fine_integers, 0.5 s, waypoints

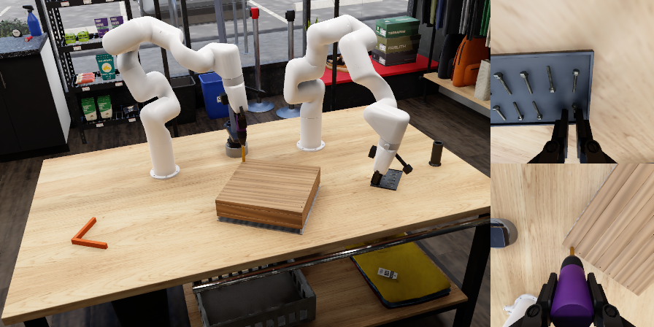R 251 -31 269, 0 10 -99, 100 2 0, 36. L 450 439 31, -14 -15 -98, 72 -70 0, 9. Camera 1753 -376 946, -85 20 -49, 26 96 -6
25097,-3114,26925,-21482,-21858,-1128,3610,45027,43944,3060,28058,11877,-2924,943

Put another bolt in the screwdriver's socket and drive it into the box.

25037,-3274,27726,-21495,-21860,-1126,0,45044,43942,3055,28053,11877,-2923,443
